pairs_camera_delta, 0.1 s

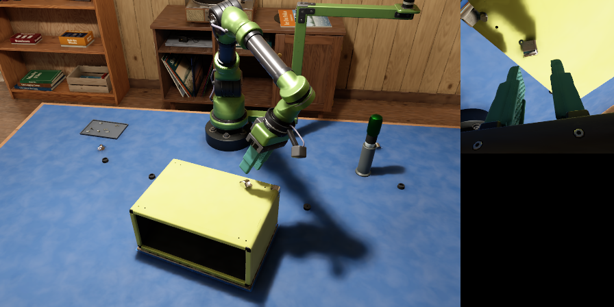R 51 27 950, -41 70 58, -68 19 -71, 30. Camera 814, -1 -79 -61

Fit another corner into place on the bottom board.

position x=-3 y=-3 z=+3 rotation rx=-8.1 ry=+2.9 rz=-8.5 grip=-5
